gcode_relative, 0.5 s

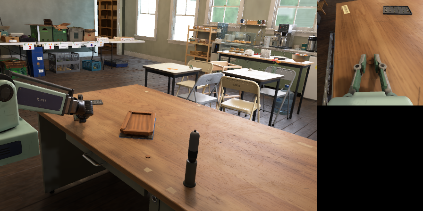R 544 345 18, 24 82 -52, 96 -29 0, 21. Base. Camera -144 -962 578, 68 67 -31, 71 -70 6

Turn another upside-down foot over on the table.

G91 G1 X0.4 Y1.3 Z6.2 A-13.4 B4.4 C-0.2 S19.6
